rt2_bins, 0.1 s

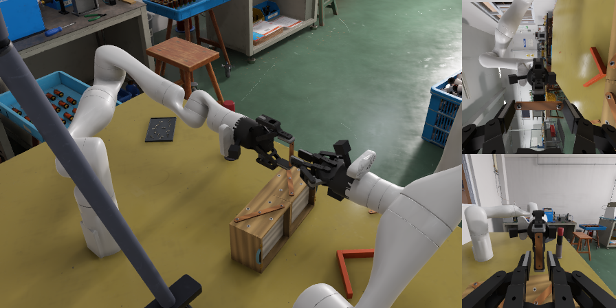R 419 -30 244, 0 100 -1, 100 0 0, 26. L 419 19 244, 1 -100 -1, 1 1 -100, 73. Camera -348 -544 945, 57 56 -60, 68 -73 -4

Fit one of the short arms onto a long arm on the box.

0 132 123 125 122 125 128 178 128 131 127 136 124 127 53
